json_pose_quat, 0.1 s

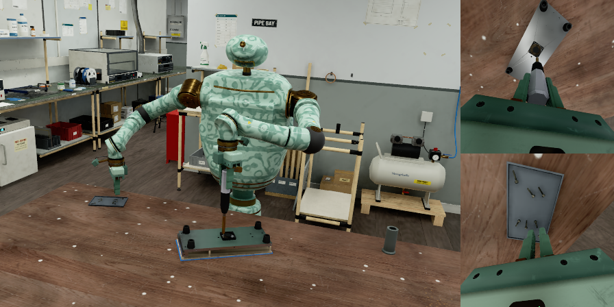R 264 -494 804, 0 0 -100, -75 -66 0, 10. L 486 65 1010, 0 1 -100, 63 78 0, 29. Base. Camera 1757 454 1515, -92 -27 -29, -30 95 5
{"right": {"position": [0.264, -0.494, 0.804], "rotation": [0.001, -0.912, 0.410, 0.003], "gripper": 0.010}, "left": {"position": [0.486, 0.065, 1.010], "rotation": [0.001, -0.333, -0.943, -0.003], "gripper": 0.029}, "base": [0.000, 0.000, 0.000]}

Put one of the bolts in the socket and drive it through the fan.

{"right": {"position": [0.263, -0.494, 0.798], "rotation": [0.000, -0.912, 0.410, 0.000]}, "left": {"position": [0.486, 0.065, 1.011], "gripper": 0.019}}
